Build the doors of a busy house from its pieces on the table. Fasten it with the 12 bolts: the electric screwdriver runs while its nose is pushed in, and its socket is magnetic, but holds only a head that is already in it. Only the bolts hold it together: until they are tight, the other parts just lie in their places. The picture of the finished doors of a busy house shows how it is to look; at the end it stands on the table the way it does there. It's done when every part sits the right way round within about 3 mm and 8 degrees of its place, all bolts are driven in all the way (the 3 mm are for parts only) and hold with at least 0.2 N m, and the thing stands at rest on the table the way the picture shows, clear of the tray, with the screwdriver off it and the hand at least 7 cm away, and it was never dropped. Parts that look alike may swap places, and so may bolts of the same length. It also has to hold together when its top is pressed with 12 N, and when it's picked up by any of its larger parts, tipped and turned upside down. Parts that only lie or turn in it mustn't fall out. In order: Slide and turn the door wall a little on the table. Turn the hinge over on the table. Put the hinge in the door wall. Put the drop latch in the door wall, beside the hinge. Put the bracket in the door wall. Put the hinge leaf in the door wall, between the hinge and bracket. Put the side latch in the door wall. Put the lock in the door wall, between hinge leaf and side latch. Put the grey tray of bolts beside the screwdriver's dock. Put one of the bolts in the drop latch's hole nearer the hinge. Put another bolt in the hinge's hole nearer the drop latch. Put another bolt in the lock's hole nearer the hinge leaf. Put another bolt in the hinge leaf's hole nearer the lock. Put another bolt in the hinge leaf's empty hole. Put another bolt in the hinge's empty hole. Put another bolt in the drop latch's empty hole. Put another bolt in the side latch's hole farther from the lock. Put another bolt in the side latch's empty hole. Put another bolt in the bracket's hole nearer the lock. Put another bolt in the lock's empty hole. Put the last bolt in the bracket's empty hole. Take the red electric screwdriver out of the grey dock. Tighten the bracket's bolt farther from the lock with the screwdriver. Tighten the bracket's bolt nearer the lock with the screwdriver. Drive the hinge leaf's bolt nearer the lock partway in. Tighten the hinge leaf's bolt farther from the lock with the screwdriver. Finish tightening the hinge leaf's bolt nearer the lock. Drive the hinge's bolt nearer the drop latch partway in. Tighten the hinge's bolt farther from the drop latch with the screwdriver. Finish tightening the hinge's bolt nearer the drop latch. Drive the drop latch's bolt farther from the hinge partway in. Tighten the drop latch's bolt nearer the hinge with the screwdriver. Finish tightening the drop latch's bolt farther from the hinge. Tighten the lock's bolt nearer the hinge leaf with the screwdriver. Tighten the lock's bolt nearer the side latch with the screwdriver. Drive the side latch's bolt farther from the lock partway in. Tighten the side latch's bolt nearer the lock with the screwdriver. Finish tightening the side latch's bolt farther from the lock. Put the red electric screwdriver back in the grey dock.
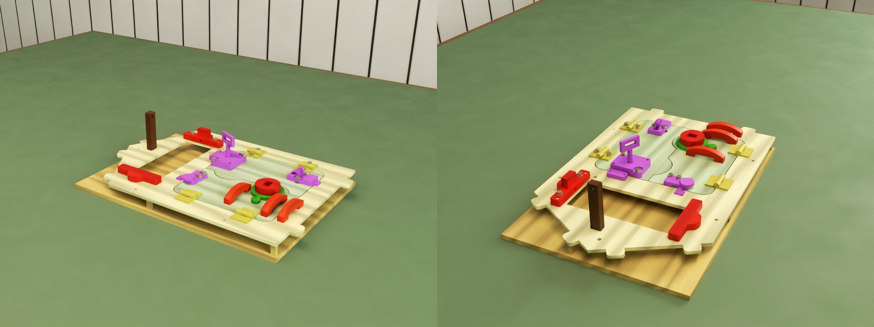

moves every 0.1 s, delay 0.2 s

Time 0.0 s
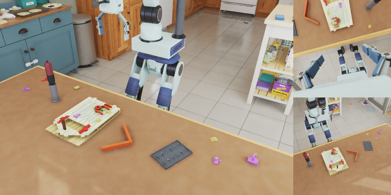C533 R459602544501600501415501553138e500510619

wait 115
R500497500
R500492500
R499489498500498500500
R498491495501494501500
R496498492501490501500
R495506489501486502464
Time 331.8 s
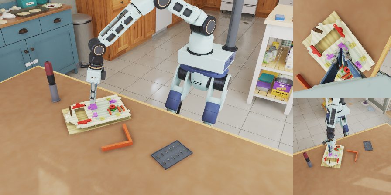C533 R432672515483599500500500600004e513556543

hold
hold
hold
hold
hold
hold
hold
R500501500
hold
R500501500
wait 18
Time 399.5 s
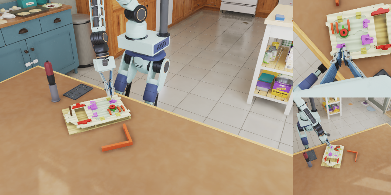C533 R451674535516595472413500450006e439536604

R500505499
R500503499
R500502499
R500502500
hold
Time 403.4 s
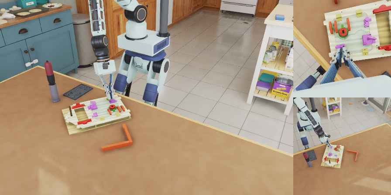C533 R451678534516595471413499451006e438539602

hold
hold
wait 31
R500500500500500500504
hold
R500499500
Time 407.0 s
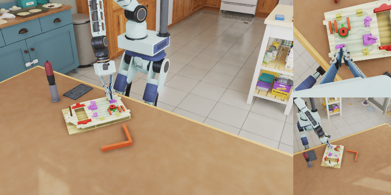C533 R451679534516595471413499451006e438539601

R500496500
R500493500
R500492501
R500492501500500500514
R500493501
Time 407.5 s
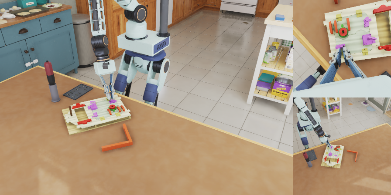C533 R451677534515595471413499451010e438538602

R499494501
hold
hold
hold
hold
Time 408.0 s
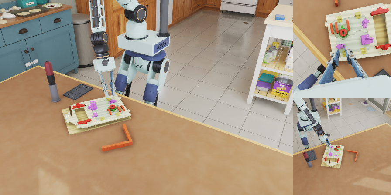C533 R451674534515595471413499451024e439536605

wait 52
R500498500
R500493500
R498488501501500501516
R494485503503498505500
R490484506505497508500
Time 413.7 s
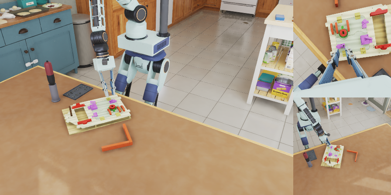C533 R451672534515595472413499451024e439535606

R487486509507496512500
R484489510509495514500
R483491509510495515500
R482494510511495515500
R482496510511495515500
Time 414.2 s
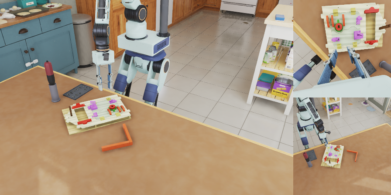C533 R443664539495599486419488443040e457528604

R482498509511496514500
R481500510512496514500
R480501510512495514500
R481501510512495514500
R481501510512495514500
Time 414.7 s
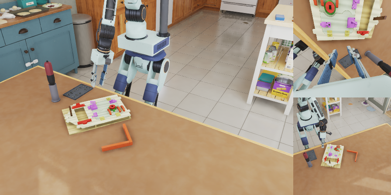C533 R433663544470595505429481432040e467530597

R482503510513495514500
R482504510513496513500
R482505510513496513500
R482506510513496513500
R482506510513496512500
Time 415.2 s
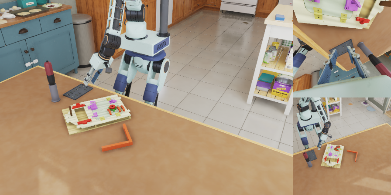C533 R422665550446581522440482422041e474538586

R481507510514496512500
R481509511514497512500
R481510510514497512500
R481511510514497511500
R484512509512497510500
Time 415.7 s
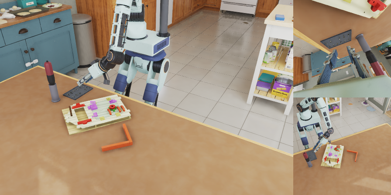C533 R413669555430562536448490415040e478549575

R486513508510498509500
R489513507508499507500
R492513505506499505500
R495512503504499503500
R497511502
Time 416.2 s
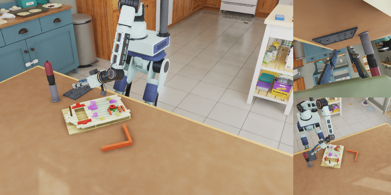C533 R405677559420540544452500412040e481570564

R499508501501500500500
R500504501
hold
hold
hold
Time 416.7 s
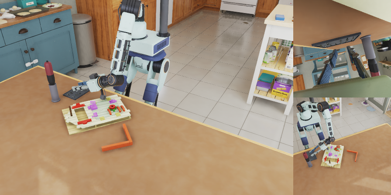C533 R404680560419539545452501412040e481574563

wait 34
R499501500500500500470
R498502500
R497503501
R496503502
R496504502
R497504502
